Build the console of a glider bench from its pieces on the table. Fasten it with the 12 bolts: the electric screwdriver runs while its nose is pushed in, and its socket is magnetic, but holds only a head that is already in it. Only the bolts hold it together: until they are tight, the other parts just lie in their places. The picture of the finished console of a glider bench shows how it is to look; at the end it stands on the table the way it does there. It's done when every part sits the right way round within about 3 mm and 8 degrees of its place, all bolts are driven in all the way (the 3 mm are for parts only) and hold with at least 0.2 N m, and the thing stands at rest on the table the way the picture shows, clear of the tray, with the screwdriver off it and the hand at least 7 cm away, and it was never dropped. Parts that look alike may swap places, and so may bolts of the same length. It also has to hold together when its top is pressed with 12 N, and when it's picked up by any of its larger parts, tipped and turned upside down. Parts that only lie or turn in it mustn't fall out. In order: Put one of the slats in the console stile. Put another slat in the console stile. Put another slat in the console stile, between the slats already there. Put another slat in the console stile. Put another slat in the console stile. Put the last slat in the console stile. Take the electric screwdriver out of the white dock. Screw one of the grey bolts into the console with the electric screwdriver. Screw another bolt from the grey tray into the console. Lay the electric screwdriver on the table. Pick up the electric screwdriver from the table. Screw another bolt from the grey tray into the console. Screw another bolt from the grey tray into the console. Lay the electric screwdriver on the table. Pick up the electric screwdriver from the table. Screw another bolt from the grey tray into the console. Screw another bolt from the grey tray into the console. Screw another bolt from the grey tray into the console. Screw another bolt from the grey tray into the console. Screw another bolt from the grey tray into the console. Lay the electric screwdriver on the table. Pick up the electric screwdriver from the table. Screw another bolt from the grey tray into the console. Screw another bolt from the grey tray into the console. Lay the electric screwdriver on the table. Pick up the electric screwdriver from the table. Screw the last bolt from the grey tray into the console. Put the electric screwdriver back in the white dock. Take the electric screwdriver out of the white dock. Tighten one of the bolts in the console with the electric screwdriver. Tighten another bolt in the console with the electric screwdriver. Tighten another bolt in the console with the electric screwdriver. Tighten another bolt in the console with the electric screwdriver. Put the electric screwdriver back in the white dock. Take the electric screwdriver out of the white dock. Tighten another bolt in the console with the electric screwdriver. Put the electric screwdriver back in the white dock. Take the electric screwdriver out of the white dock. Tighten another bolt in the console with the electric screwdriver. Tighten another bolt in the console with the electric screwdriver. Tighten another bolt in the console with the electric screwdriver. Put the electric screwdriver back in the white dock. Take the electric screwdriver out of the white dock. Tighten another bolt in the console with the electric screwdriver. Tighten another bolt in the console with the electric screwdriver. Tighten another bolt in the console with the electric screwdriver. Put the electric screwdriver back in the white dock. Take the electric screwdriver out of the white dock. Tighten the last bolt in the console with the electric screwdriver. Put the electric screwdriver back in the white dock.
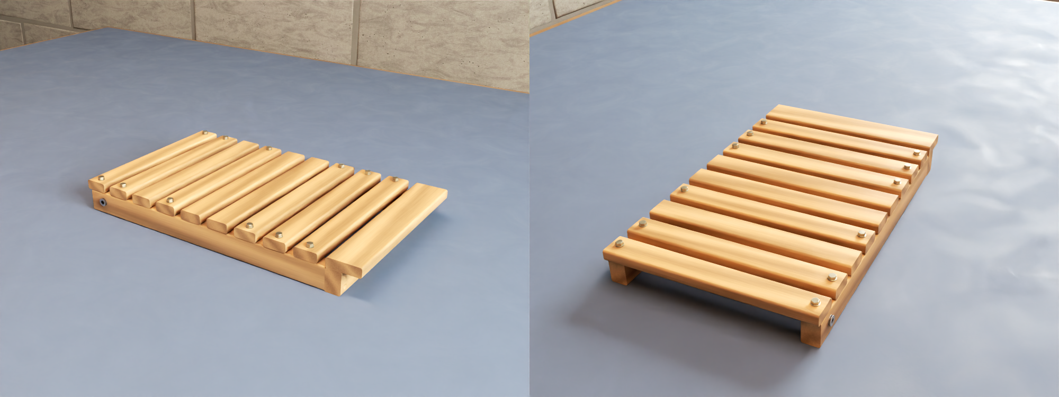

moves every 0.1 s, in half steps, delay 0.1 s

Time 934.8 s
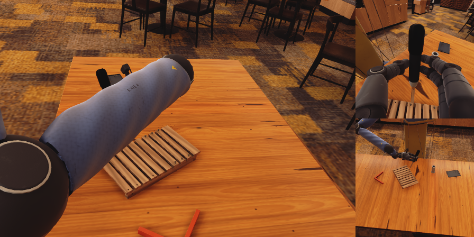C536 R458622451438549561569497572023t500477676i515522678m485522678e461561301

R448474577504484479500
R443496585503480477500
R441506586502480475500
R442508583502480475500
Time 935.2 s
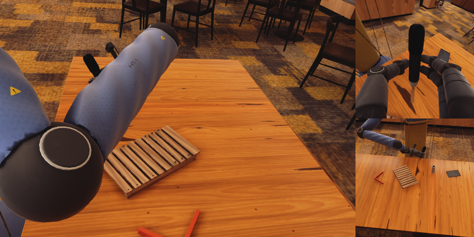C536 R446619470439559554556483581023t500477676i515522678m485522678e470568319

R440508580503480477500
R442510579504478479500
R444512578504478479500
R447510579502480480500
